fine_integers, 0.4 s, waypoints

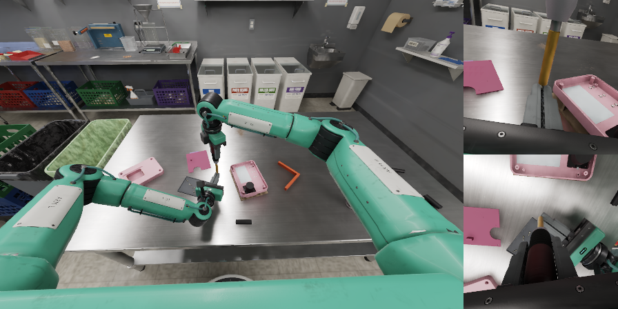R 598 51 240, 0 0 -100, -87 -50 0, 30. L 588 53 98, 95 -26 -16, -26 -97 0, 2. Base. Camera 138 -2 702, 70 -2 -72, -3 -100 0
59834,5104,24038,-27216,15687,65,2972,58818,5339,9827,22532,-2980,19141,160,0,0,0

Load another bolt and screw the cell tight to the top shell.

59741,5144,24177,-27172,15669,44,956,58872,5385,10136,22446,-2936,19209,7,-9,67,-3
